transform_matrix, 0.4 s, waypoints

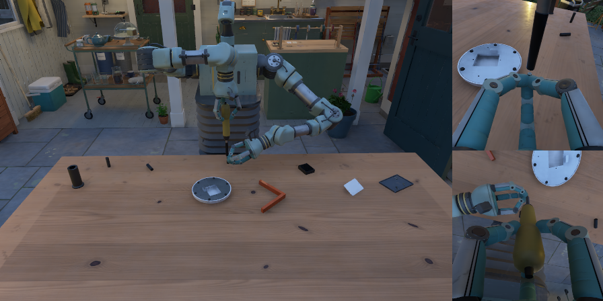R 416 -8 1037, 0 0 -100, -26 -97 0, 24, tips 0 -20 145, 19 11 145, -17 9 145. L 419 4 837, 30 -90 -32, -71 -43 55, 0, tips 0 5 143, 5 0 143, -5 -4 143. Base. Camera 1534 0 1545, -86 -1 -51, 0 100 -1
right matrix: 0.967 -0.256 -0.005 0.416 -0.256 -0.967 0.000 -0.008 -0.005 0.001 -1.000 1.037; gripper: 0.024; thumb: 0.000 -0.020 0.145; index: 0.019 0.011 0.145; middle: -0.017 0.009 0.145
left matrix: 0.637 -0.712 0.297 0.419 -0.067 -0.434 -0.898 0.004 0.768 0.552 -0.324 0.837; gripper: 0.000; thumb: 0.000 0.005 0.143; index: 0.005 0.000 0.143; middle: -0.005 -0.004 0.143
base: 0.000 0.000 0.000

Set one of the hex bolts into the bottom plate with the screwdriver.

right matrix: 0.967 -0.256 -0.002 0.415 -0.256 -0.967 -0.003 -0.009 -0.001 0.003 -1.000 1.028; gripper: 0.010; thumb: 0.002 0.009 0.127; index: -0.016 -0.012 0.116; middle: 0.013 -0.009 0.123
left gripper: 0.032; thumb: 0.000 -0.017 0.127; index: -0.025 0.014 0.115; middle: 0.024 0.014 0.115
